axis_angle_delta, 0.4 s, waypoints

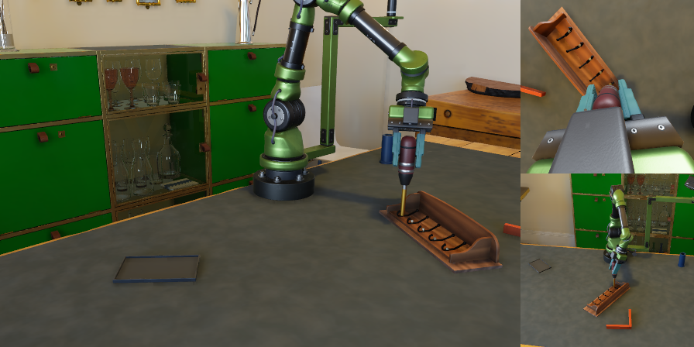R 353 33 147, 19 -32 -93, -85 -53 0, 38. Camera 920 -933 443, -71 65 -29, 68 74 0

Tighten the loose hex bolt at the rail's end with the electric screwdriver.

position: -0.1 -0.1 -0.4; gripper: 0.0
